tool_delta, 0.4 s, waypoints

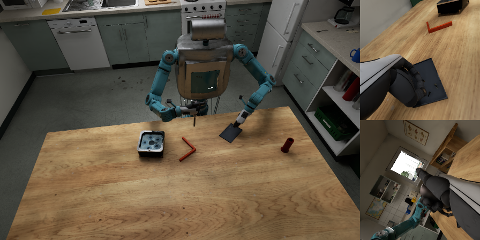R 101 808 883, 65 -28 71, 75 9 -65, 0, tips 67 95 79, 21 31 70, 5 32 60. L 348 1089 924, -21 96 21, 49 -8 87, 0, tips 18 -41 106, 19 -53 108, 7 -45 63. Base. Camera 1902, -2 75 67, 100 3 0

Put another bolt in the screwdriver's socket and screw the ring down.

R500500500500500500500t497501501i501502495m501503497 L588480445492556494501t502484490i503515490m500500500
